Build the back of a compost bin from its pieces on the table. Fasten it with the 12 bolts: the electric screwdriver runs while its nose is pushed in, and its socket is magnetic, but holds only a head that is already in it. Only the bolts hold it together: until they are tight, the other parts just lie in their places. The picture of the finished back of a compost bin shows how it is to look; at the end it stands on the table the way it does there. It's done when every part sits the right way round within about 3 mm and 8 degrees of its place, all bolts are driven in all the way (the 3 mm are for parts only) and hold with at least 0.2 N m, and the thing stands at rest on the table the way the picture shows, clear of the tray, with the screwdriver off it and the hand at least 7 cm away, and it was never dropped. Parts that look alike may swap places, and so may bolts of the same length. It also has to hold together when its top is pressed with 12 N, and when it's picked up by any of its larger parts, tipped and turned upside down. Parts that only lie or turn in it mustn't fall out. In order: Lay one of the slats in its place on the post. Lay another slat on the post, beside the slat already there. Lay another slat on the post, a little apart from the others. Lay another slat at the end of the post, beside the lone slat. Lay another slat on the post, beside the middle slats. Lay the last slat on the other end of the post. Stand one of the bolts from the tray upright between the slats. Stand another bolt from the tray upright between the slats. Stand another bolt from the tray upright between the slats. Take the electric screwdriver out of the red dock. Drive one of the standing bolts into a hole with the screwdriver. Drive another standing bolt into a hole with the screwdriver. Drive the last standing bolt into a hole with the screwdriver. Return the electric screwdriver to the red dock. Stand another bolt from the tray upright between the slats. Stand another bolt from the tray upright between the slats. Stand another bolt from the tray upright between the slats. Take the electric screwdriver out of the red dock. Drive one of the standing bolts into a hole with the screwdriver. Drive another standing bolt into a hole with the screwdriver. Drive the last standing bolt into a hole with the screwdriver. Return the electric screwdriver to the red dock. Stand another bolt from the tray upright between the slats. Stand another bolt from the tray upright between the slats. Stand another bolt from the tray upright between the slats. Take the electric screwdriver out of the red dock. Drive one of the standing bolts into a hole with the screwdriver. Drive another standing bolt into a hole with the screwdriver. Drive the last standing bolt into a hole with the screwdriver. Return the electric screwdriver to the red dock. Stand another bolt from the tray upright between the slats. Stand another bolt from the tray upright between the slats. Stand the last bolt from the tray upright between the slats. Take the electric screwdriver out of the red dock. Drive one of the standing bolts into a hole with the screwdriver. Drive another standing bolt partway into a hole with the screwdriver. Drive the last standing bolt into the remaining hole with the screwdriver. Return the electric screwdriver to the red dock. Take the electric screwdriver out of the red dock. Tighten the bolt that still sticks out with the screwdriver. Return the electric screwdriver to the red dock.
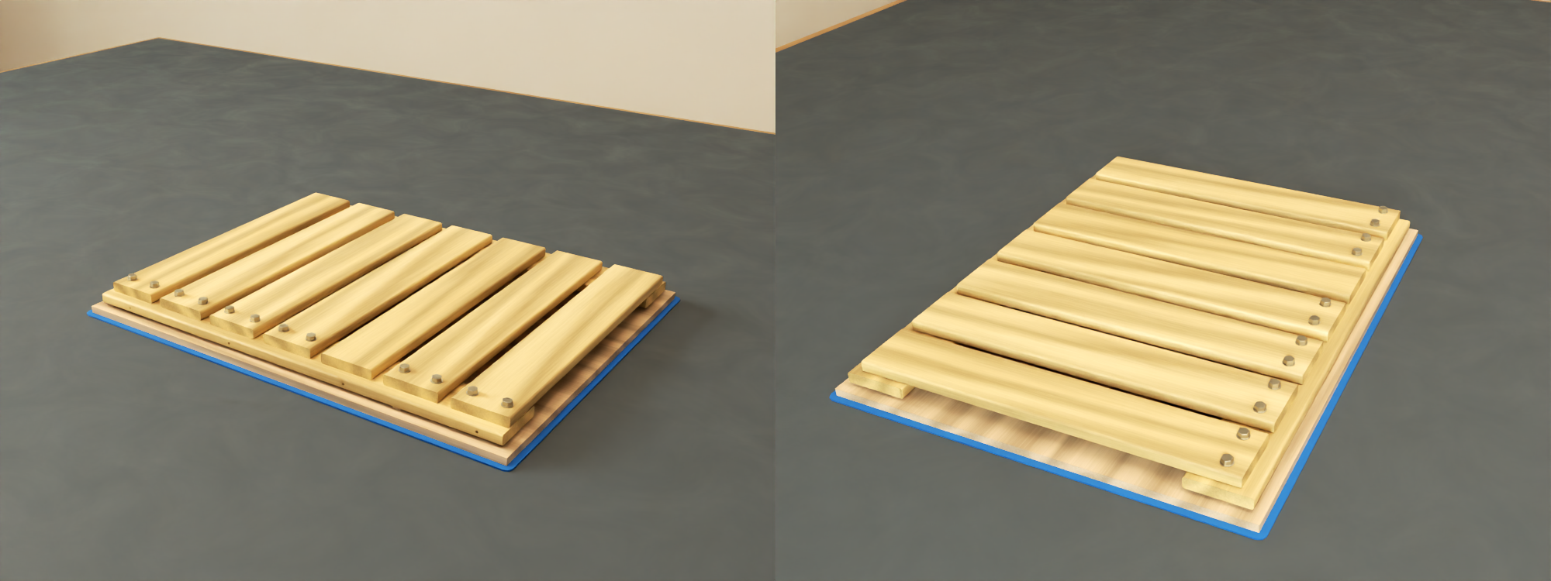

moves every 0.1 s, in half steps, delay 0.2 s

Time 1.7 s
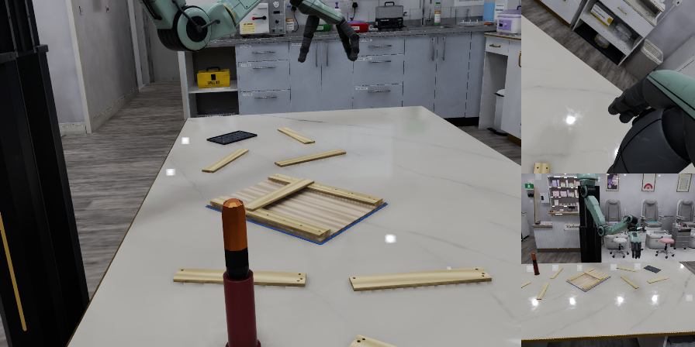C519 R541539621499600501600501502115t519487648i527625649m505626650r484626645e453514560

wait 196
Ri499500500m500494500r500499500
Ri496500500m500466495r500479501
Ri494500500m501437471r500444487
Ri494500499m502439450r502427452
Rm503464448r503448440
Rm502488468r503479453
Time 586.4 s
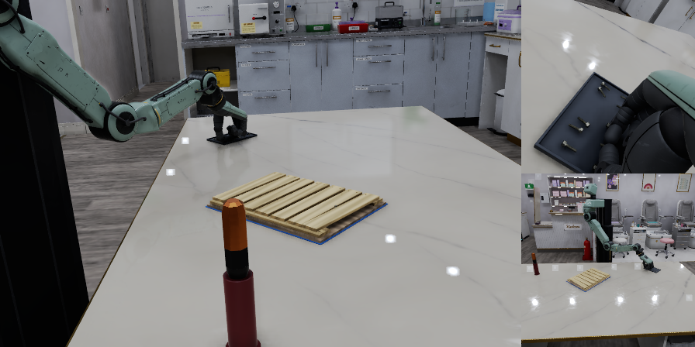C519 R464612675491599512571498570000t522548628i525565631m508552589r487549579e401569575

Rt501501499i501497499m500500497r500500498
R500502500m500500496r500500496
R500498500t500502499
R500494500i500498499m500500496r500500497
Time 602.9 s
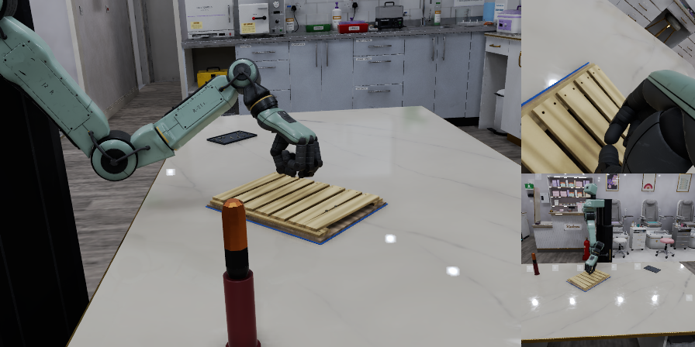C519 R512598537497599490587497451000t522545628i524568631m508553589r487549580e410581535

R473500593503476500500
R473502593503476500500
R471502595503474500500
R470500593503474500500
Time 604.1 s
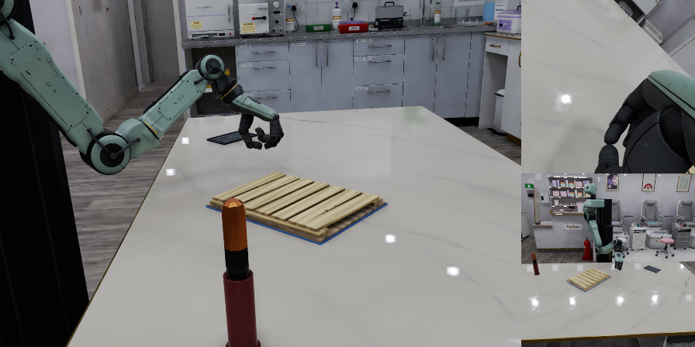C519 R493598601502600495600498505000t522545628i524568631m508553589r487549580e400581552

R473500596504474502500
R473502596503476500500
R473504596504476499500
R473508593506476501500
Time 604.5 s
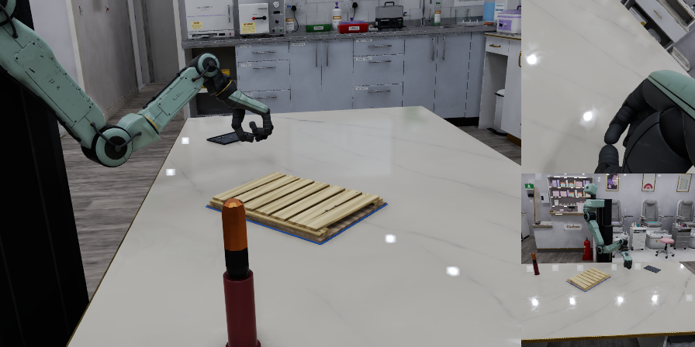C519 R487599623503600497597498524000t522545628i524568631m508553589r487549580e400578560

R473510593504476502500
R473512596503476500500
R474512598503476500500
R474514595504476502500
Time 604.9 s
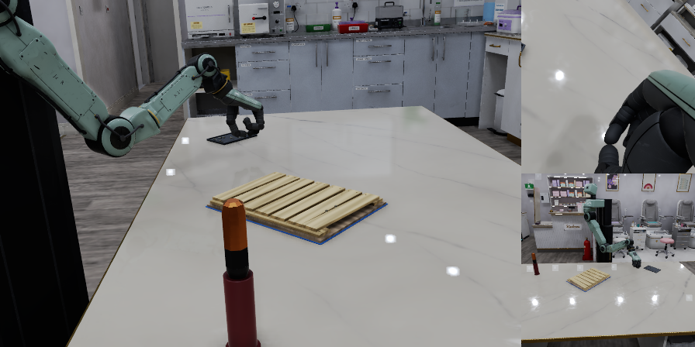C519 R480601644502600499591498542000t522545628i524568631m508553589r487549580e401573568

R473518593506476501500
R474520585504478499500
R477518575503480500500
R484514555503484500500
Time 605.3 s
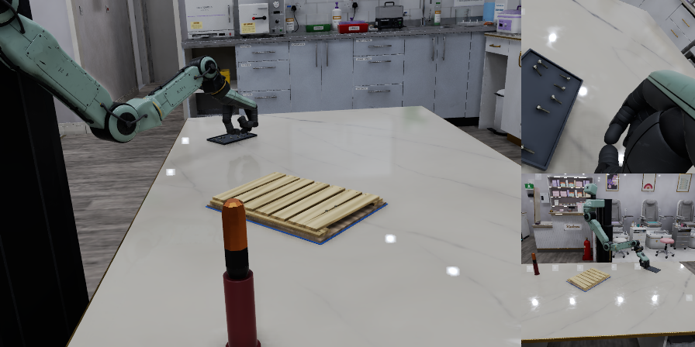C519 R474604665501600501581499558000t522545628i524568631m508553589r487549580e402567577

R492514529504492499500
R497514510
hold
hold
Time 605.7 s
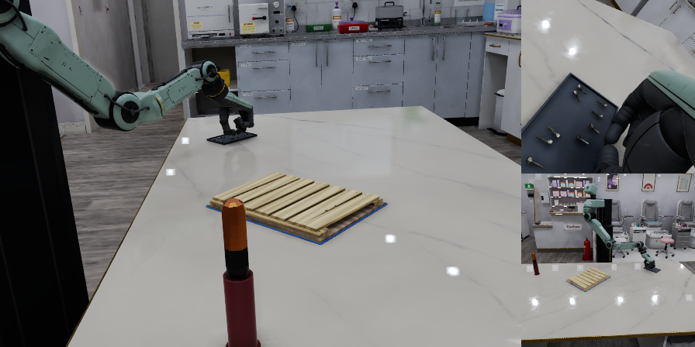C519 R471608676501600502576498565000t522545628i524568631m508553589r487549580e402564581

hold
R502500499500498500500
hold
hold
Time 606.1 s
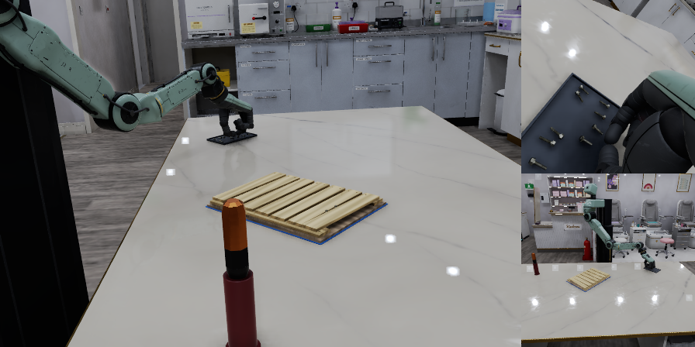C519 R471609676501600502575497566000t522545628i524568631m508553589r487549580e402564581

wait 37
R498500501
R496502505500492500500
R492504509500484500500
R493504510500480500500
R491504512501478502500
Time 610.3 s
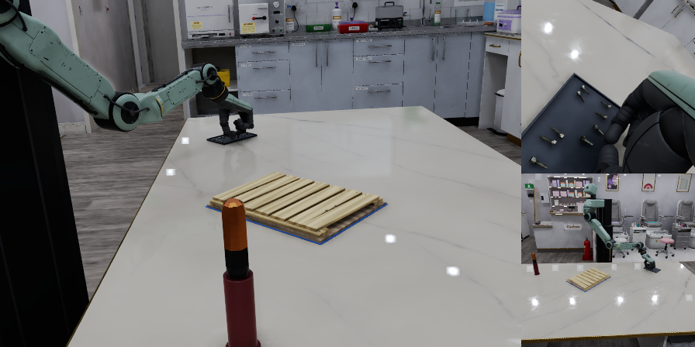C519 R470609676501600502572498569000t522545628i524568631m508553589r487549580e403564581

R491506512501478502500
R492508509500478500500
R493508508500482500500
R495508506500488500500
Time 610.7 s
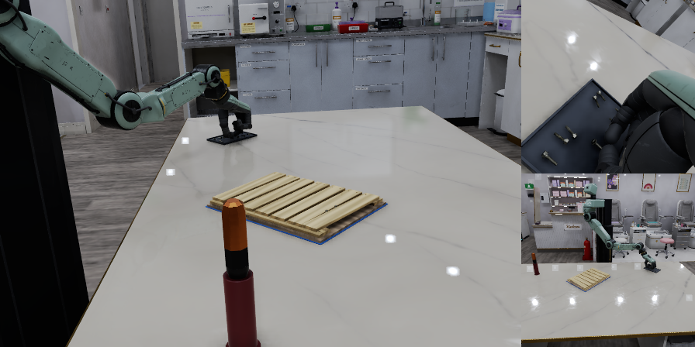C519 R468610679500600502560498580000t522545628i524568631m508553589r487549580e404562581

R496504505
hold
hold
hold
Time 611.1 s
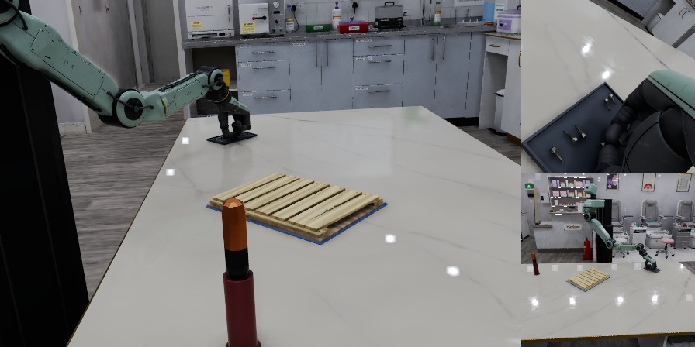C519 R468612680500600502553498585000t522545628i524568631m508553589r487549580e405561581

hold
hold
R500500500
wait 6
R500502500
R500504500
R500504500
hold
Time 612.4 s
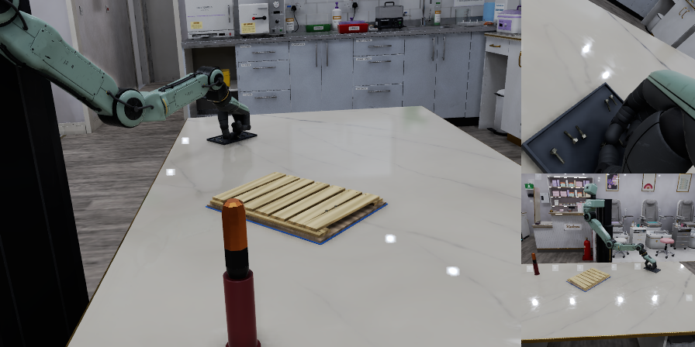C519 R468612680500600502554498584000t522545628i524568631m508553589r487549580e405561581

R499502498500498500500i500501501
hold
hold
hold
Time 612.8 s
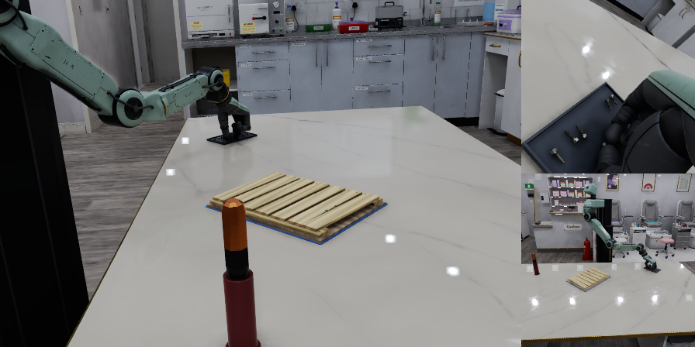C519 R468612680500600503553498585000t522545628i525568630m508553589r487549580e405561581

hold
Ri500500501
Rt500504500i500496500
Ri500495500
Ri500495500
Rt500499500i500500501
Rt500501499i500499499m500500498r500500498
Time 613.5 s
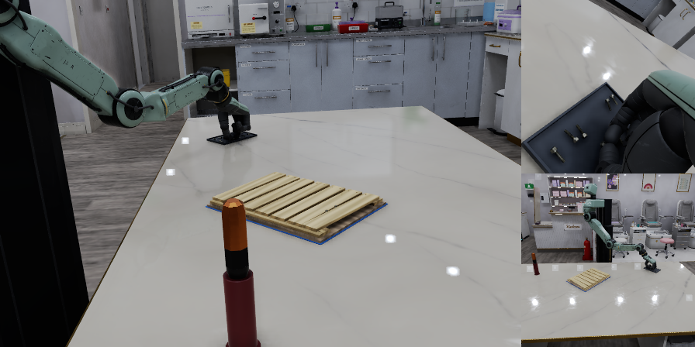C519 R468612680500600503553498585000t522548628i525565630m508553589r487549580e405561581

Rm500500496r500500496
R500500500t501503499i501498499
R500494500m500500496r500500496
R500490500i500498499m500500496r500500497
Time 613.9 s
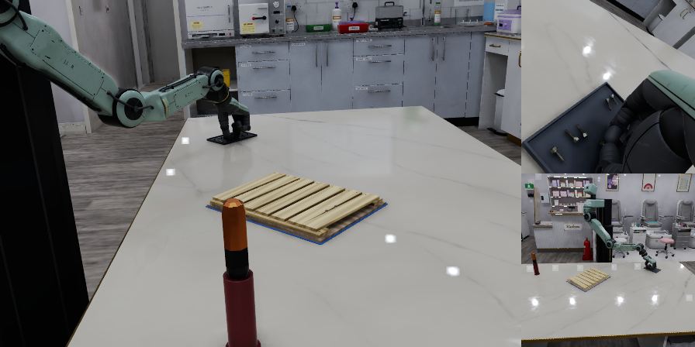C519 R468612680500600502553498585000t522548628i525564630m508553586r487549577e405561581

R500488500m500500496r500500497
R498488501i500498499m500500497r500501497
R498490501
R500494500m500500499
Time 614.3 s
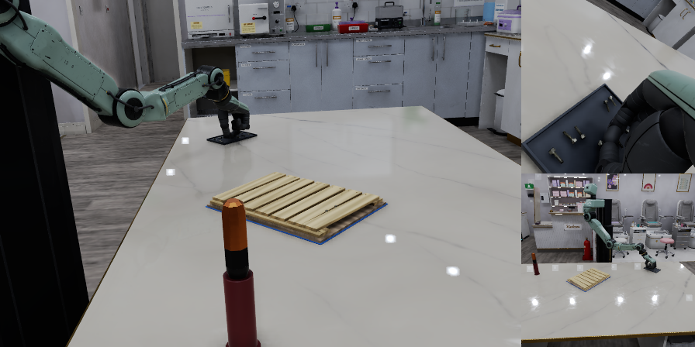C519 R468610680500600502553498585000t523548628i525564630m508553582r487549573e405561581

hold
hold
hold
hold
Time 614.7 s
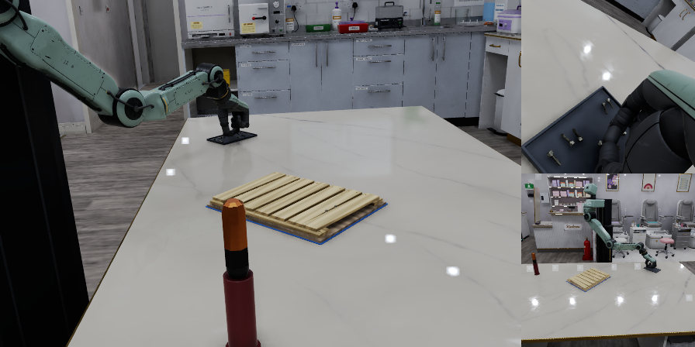C519 R467609680500600502553498585000t523548628i525564630m508553580r487550572e405561581

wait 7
Rt500501499
hold
hold
hold
hold
R499494498
R499480498
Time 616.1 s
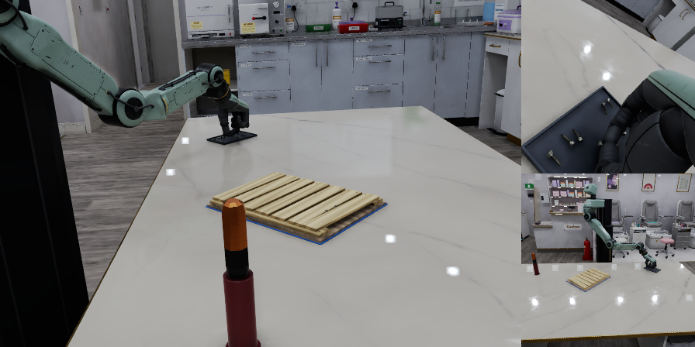C519 R467609680500600502553498585000t522548628i525564630m508553580r487550572e405561581

R506472488501504502500
R519474465502512503500
R532480443502518503500
R543482425504522505500
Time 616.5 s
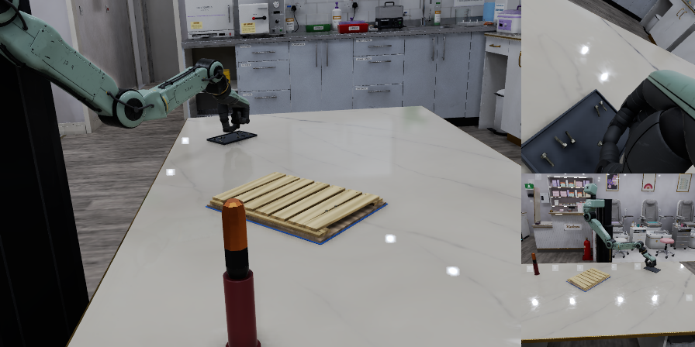C519 R469604677499600504556497583000t522548628i525564630m508553580r487550572e405563579

R549482415505526506500
R551486411505528506500
R551490411504528505500
R548492411504528505500
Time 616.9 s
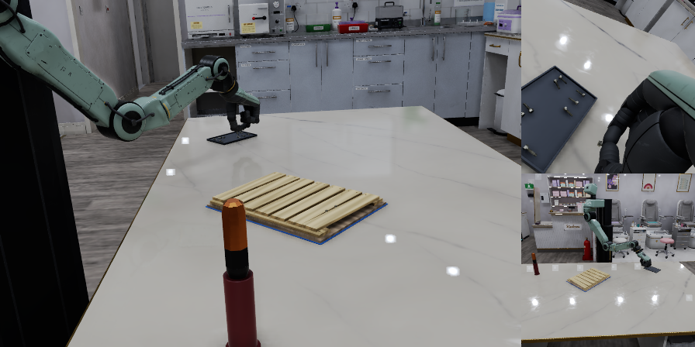C519 R479600659497600508571497570000t522548628i525564630m508553580r487550572e407569569

R546492412504526505500
R544494409504526505500
R543494407505528504500
R540496407505528504500
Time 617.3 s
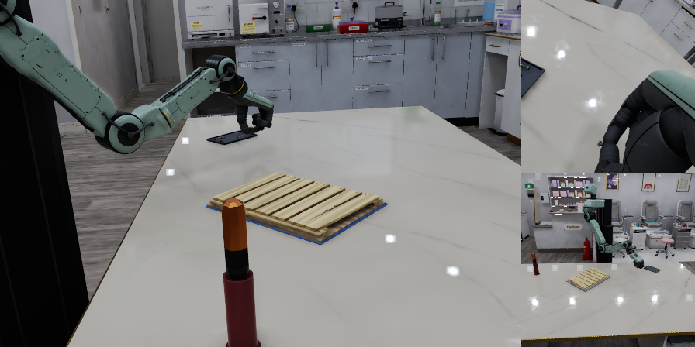C519 R489598639495599513584497554000t522548628i525564630m508553580r487550572e408574560

R540496407505528504500
R539498405505528504500
R537500404505528504500
R537500404507528502500
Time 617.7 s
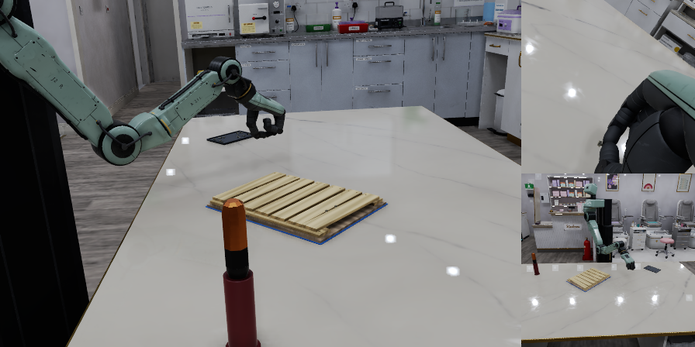C519 R498598619496598519594497534000t522548628i525564630m508553580r487550572e407578550

R535502403506528501500
R536500405506528501500
R531500406506526501500
R527504404506526501500
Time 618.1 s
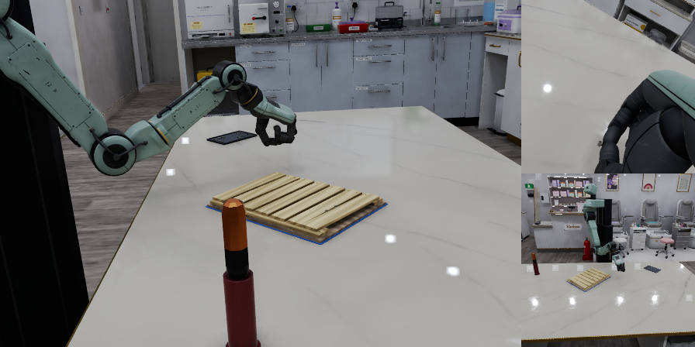C519 R506597598500597525599497513000t522548628i525564630m508553580r487550572e407581542

R525504403506528501500
R523504405506528501500
R521502406506528498500
R520502404506528498500
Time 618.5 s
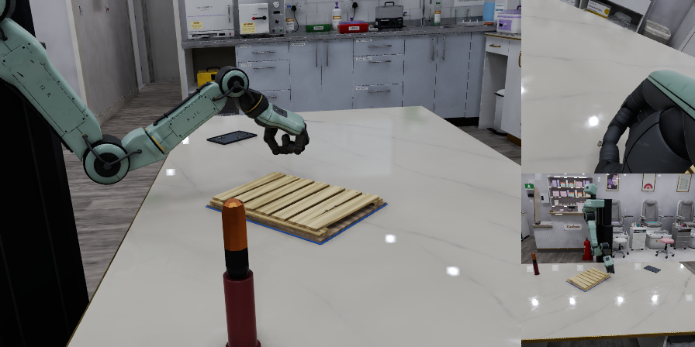C519 R513598576505595530600498492000t522548628i525563630m508553580r487550572e405583534

R521502401506528498500
R521502399506528498500
R520504397506528498500
R518504398506528498500
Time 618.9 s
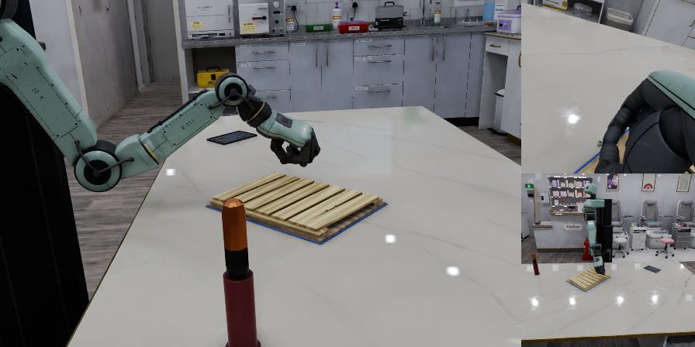C519 R518598554513593534595497470000t522548628i525563630m508553580r487550572e403585527

R516502402506528498500
R516502402506528498500
R515504401505528496500
R511504402505528496500
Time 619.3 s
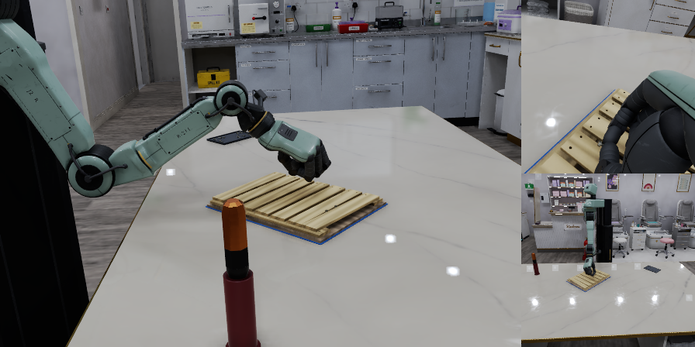C519 R522599532522591535587498450000t522548628i525563630m508553580r487550572e403585521

R506506405505528496500
R507510410504528495500
R506510422504524495500
R505506444503518498500
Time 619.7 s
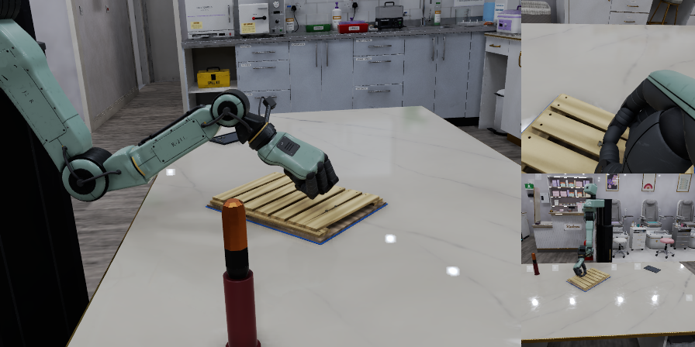C519 R525600510532589533574499433000t522548628i525563630m508553580r487550572e402585516

R502502466502510499500
R500500487499504498500
hold
hold
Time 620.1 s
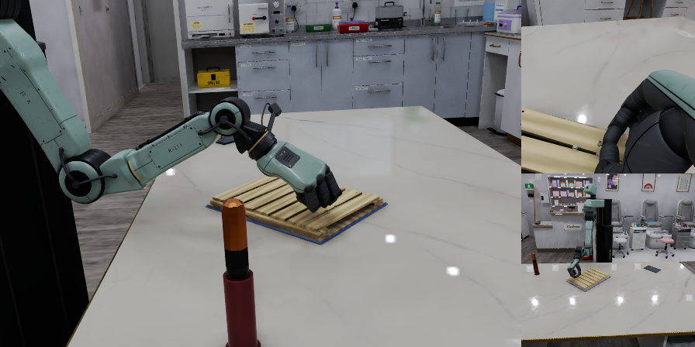C519 R525601501536588532568499427000t522548628i525563630m508553580r487550572e402585514

hold
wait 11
Rt499502499
hold
hold
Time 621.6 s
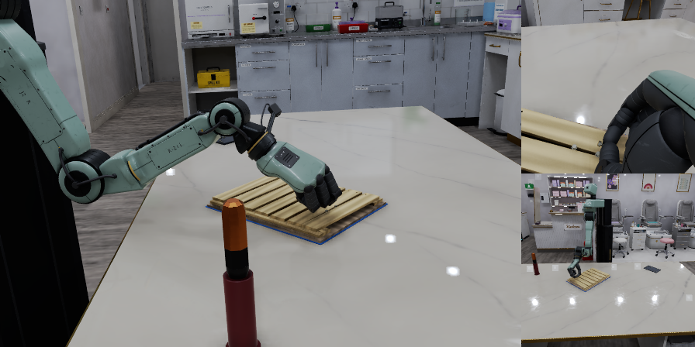C519 R525601502536588532568498427000t522548628i525563630m508553580r487550572e402585515

hold
R504502502
R512506509
R518512514t501502500
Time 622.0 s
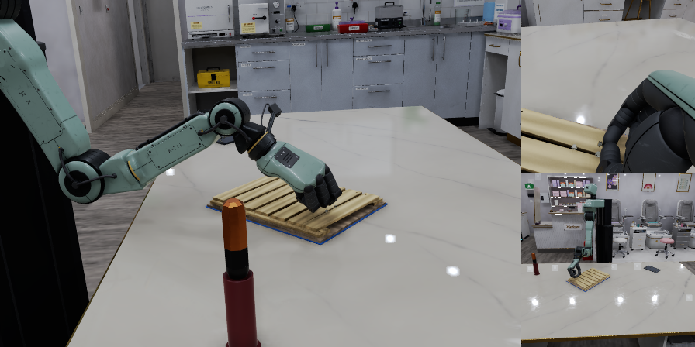C519 R526601502536588532568498427000t521548628i525563630m508553580r487550572e402585515

R521518517
R518518517
R510514510i500498499
R505508504
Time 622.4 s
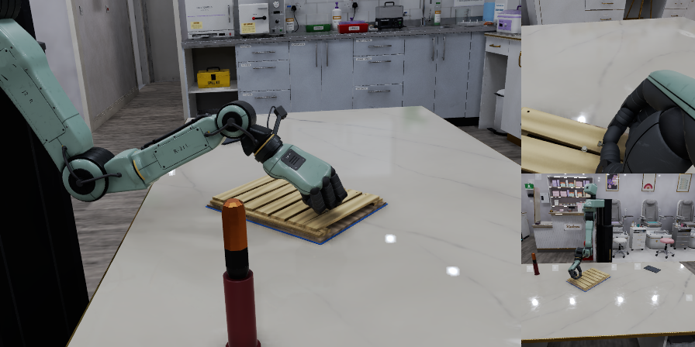C519 R530604505536588532568499427000t522549628i525563630m508553580r487550572e404584516

hold
hold
hold
R501500502
hold
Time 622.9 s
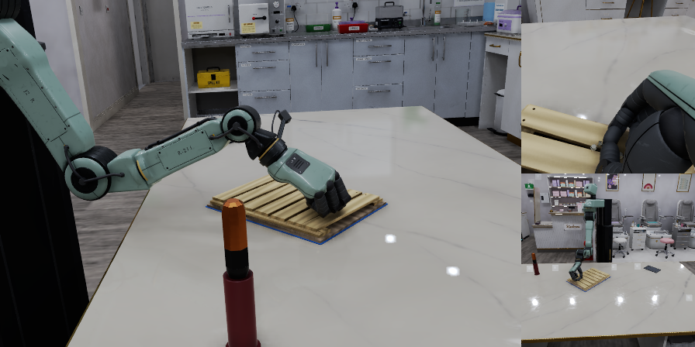C519 R531606506536588532568498427000t522549628i525563630m508553580r487550572e404584516

R500500500
hold
hold
hold
hold
hold
hold
hold
hold
hold
hold
R500500500
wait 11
R497502500
hold
hold
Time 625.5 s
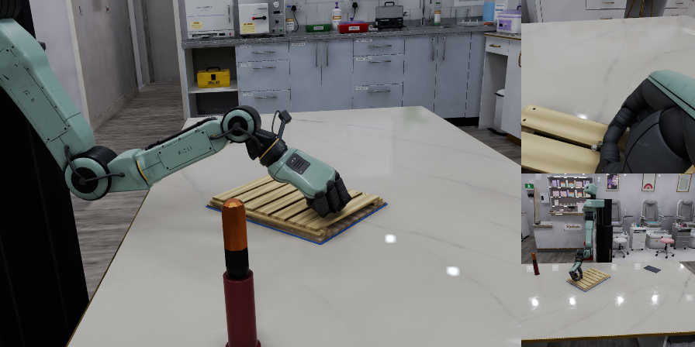C519 R531606506536588532568498427000t522549628i525563630m508553580r487550572e404584516

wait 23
Rt500501500i500499500
Rt500499500i500501500
hold
Rt500498500
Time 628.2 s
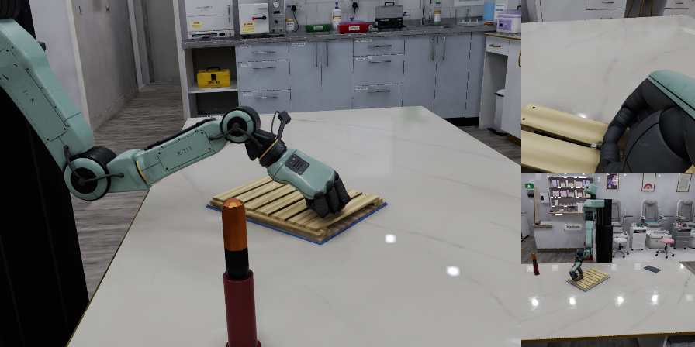C519 R530606506536588532568498427000t522549628i525564630m508553580r487550572e404584516

Rt500498500i500502500
Rt500497500i499504500m500499504r500499504
Rm500499506r500499505
Rm500500507r500499506
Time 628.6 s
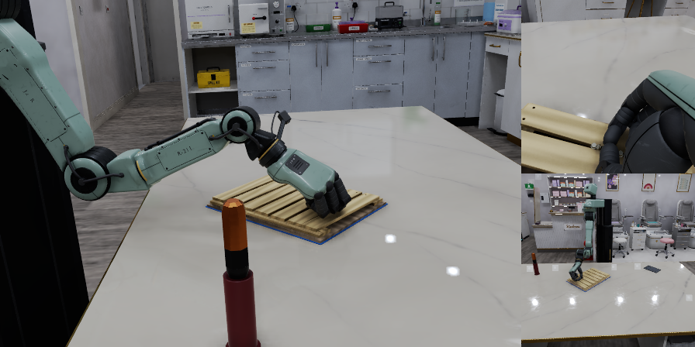C519 R530606506536588532568498427000t522546628i525566630m508553581r487550572e404584516

Rm499500505r500500504
R500498500r500500503
R499492498m500500502
R498486497
